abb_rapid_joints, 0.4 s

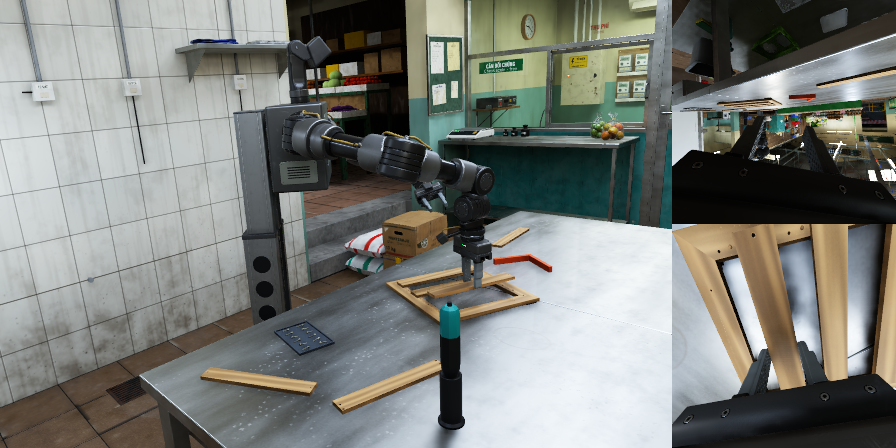R joints 80 50 -100 85 -71 -5 101, 524 -419 61, 0 1 -100, -39 92 1, 38. L joints 43 55 -59 86 -40 32 21, 545 254 119, 22 -89 -40, 96 12 27, 54. Torso joints 752. Base. Camera 216 -1732 588, -4 97 -25, 100 2 -7
T_ROB_R: MoveAbsJ [79.7,50.2,-100.2,84.8,-71.1,-4.7,101.4], vmax, fine, tool0;
T_ROB_R: g_MoveTo 38.3;
T_ROB_L: MoveAbsJ [43.4,54.6,-58.9,85.6,-39.8,31.6,21.2], vmax, fine, tool0;
T_ROB_L: g_MoveTo 54.1;
Set_torso [751.8];
Set_base [0.0,0.0,0.0];

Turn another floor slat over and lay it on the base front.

T_ROB_R: MoveAbsJ [79.3,50.1,-100.2,84.6,-70.8,-4.9,101.2], vmax, fine, tool0;
T_ROB_R: g_MoveTo 32.7;
T_ROB_L: MoveAbsJ [43.1,54.6,-58.8,85.7,-39.6,31.4,21.4], vmax, fine, tool0;
Set_base [0.1,0.0,0.0];
